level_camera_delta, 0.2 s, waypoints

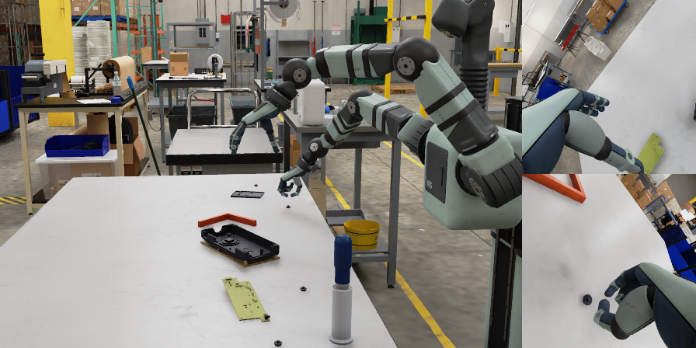R 96 553 2116, 0 100 0, -98 0 20, 1, tips 14 30 90, 15 49 92, 5 36 62, -9 34 55. L -15 262 1450, 0 100 0, 100 0 6, 81, tips 13 10 103, 18 -89 104, 3 -89 105, -11 -90 102. Base. Camera 589, 0 22 98, 100 1 0

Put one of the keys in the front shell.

R499507498500500500499t500500499i500500500m500500500r500500500 L500500500
